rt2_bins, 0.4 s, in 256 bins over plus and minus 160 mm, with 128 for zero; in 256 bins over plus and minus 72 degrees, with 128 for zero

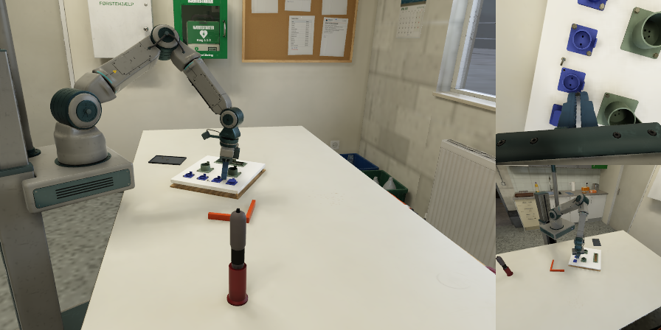R 513 -133 51, -10 9 -99, 65 76 0, 6. Base. Camera -253 -1186 569, 60 72 -34, 77 -64 2

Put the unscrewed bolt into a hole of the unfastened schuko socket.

0 128 128 127 128 128 128 254 128 128 128
